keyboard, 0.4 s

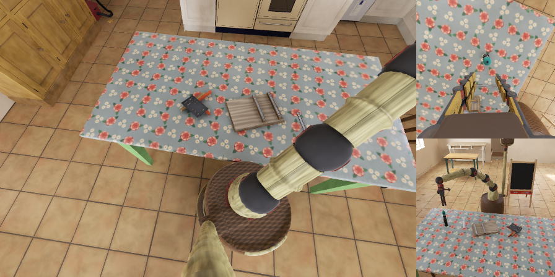R 752 510 499, 1 100 -1, 22 -2 -97, 52. Base. Camera 1624, -1 91 40, 100 1 0

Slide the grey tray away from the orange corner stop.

> a2 w1 B 42 85 0.0
